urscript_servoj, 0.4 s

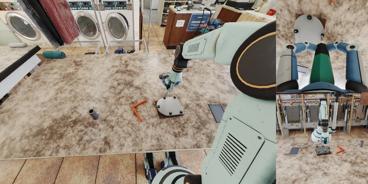R joints 4 13 98 3 59 10, 457 -22 166, -2 4 -100, 96 -27 -3, 29, tips 0 -23 132, 19 9 132, -19 12 131. Torso joints 155. Base. Camera 58 207 639, 62 -3 -79, -4 -100 0
servoj([0.0696, 0.2193, 1.7119, 0.0596, 1.0331, 0.1710])
rq_move(204)
set_thumb([0.000, -0.023, 0.132])
set_index([0.019, 0.009, 0.132])
set_middle([-0.019, 0.012, 0.131])
set_torso([0.155])
set_base([0.000, 0.000, 0.0000])

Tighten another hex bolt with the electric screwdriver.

servoj([0.0673, 0.2194, 1.7089, 0.0590, 1.0357, 0.1737])
rq_move(230)
set_thumb([0.000, -0.005, 0.120])
set_index([-0.007, -0.005, 0.110])
set_middle([0.004, -0.002, 0.112])
